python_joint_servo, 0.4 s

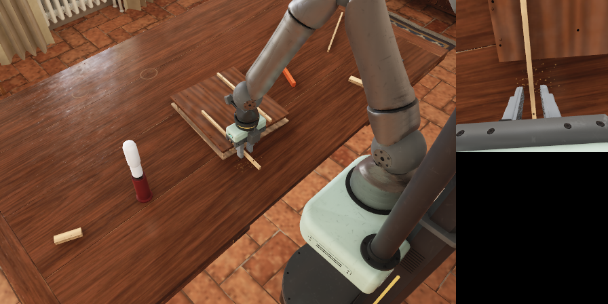R joints 7 31 32 130 -37 28 59, 398 133 60, 0 0 -100, -8 -100 0, 26. Torso joints 489. Base. Camera -122 673 963, 47 -43 -77, -67 -74 0
arm.servo_j([0.130, 0.544, 0.558, 2.269, -0.638, 0.483, 1.025])
arm.gripper.move(0.026)
torso.move(0.489)
base.move(0.000, 0.000, 0.000)

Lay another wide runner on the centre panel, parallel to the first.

arm.servo_j([0.120, 0.551, 0.548, 2.266, -0.645, 0.476, 1.032])
